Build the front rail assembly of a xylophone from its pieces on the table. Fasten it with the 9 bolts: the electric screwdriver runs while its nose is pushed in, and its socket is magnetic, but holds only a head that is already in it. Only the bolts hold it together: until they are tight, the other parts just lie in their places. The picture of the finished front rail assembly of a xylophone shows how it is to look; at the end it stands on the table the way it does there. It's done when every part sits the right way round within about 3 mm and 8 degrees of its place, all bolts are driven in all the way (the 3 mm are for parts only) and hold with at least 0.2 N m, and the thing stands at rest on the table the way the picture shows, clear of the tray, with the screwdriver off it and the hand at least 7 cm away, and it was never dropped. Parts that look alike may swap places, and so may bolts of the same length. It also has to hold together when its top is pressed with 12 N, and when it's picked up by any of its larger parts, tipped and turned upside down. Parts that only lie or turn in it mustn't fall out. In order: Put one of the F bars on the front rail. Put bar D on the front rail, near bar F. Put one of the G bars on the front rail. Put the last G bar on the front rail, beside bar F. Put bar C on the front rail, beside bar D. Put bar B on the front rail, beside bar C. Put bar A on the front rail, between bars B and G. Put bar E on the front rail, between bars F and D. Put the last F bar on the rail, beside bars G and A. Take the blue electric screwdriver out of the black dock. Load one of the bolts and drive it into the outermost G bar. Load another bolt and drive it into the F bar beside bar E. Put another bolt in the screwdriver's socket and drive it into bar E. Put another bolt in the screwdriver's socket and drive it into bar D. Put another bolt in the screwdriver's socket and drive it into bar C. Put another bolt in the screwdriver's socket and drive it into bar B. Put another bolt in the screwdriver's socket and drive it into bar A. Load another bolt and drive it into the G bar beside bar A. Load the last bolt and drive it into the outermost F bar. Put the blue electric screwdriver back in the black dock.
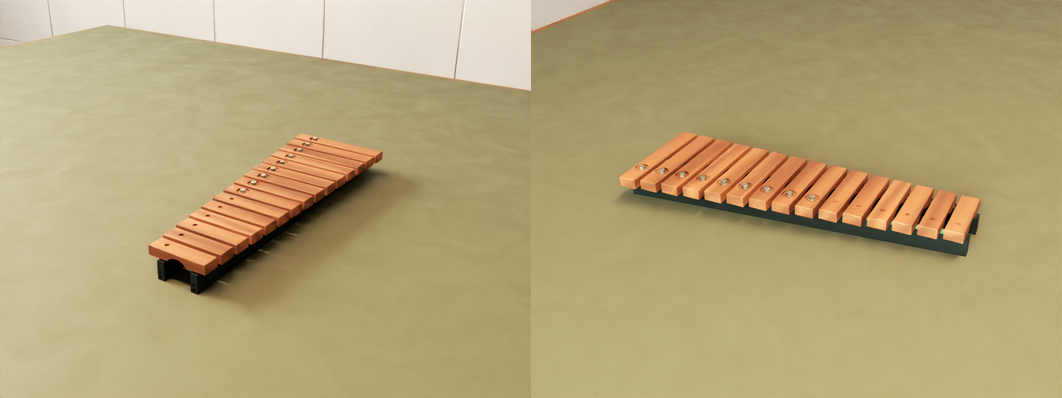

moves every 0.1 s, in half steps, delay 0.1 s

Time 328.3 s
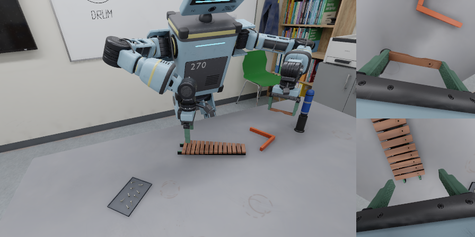C529 R504618423500600500479500402094e438529443 L623619462500600501426499567104e668555523

L500500497
hold
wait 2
B500499500
B500497500
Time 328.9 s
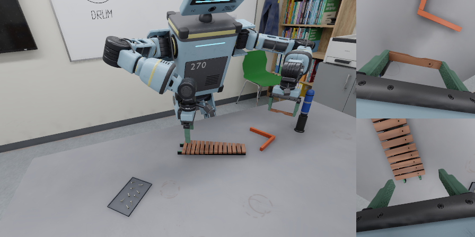C529 R504618423500600500479500402094e438529443 L623619461500600501426499567104e667555523

B500493500
B500488500
B500484500
B500481500
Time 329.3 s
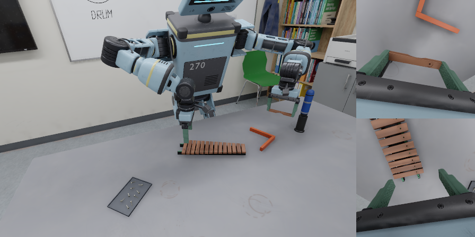C529 R501618422500600500479500402094e433529441 L620619460500600501426499567104e663555522

B500477500
B500474500
B500471500
B500468500
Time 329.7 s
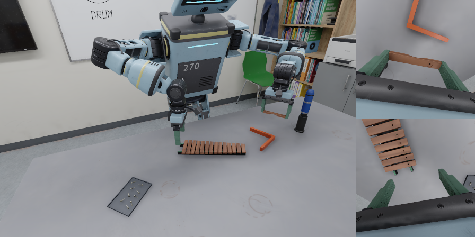C529 R491618419500600500479500402094e423529438 L610619457500600501426499567104e652555518

B500466500
B500465500
B500464500
B500462500
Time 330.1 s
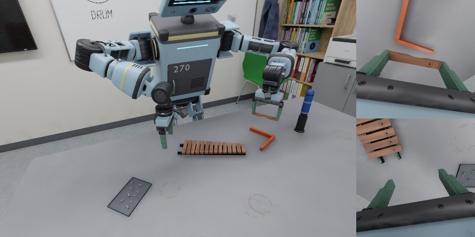C529 R477618414500600500479500402094e408529433 L595619452500600501426499567104e638555514

B500462500
B500462500
B500462500
B500463500
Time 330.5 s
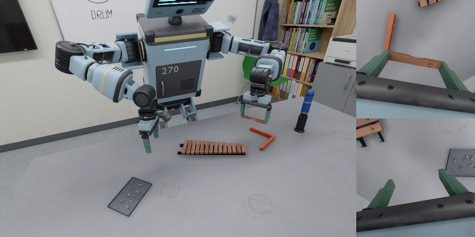C529 R461618409500600500479500402094e392529428 L580619447500600501426499567104e622555509

B500465500
B500467500
B500469500
B500472500
